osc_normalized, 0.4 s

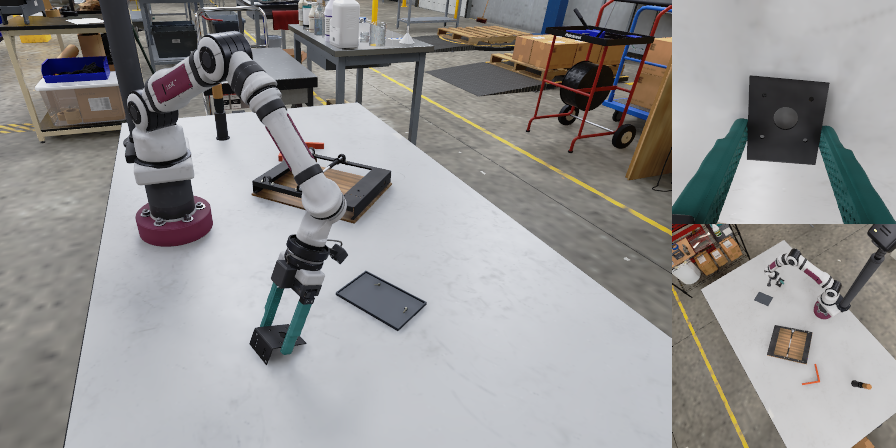R 146 -447 23, -39 -13 -91, 31 -95 0, 58. Camera 53 -998 575, 29 81 -52, 94 -33 1

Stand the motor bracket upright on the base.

[0.018, 0.014, 0.062, 0.025, -0.009, 0.001, -0.29]
